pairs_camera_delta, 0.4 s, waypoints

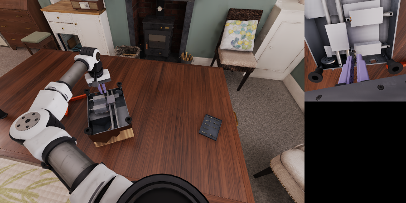R -272 -59 777, -4 62 79, -91 30 -28, 8. Base. Head 11 48. Camera 692, 0 -67 -74

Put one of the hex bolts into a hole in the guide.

position x=+4 y=+5 z=+3 rotation rx=+0.2 ry=+0.0 rz=+0.0 grip=-8 | base forward=+0 left=+0 turn_left=+0.0
